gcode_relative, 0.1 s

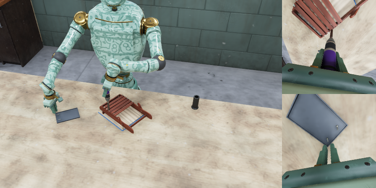R 587 -286 38, 0 0 -100, 100 -6 0, 10. L 545 60 216, 3 -34 -94, 100 8 1, 32. Base. Camera 1659 533 1214, -74 -17 -65, -22 98 0

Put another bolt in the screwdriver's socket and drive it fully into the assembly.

T2 G91 G1 X0.0 Y0.0 Z0.0 A0.0 B0.0 C0.0 S0.5
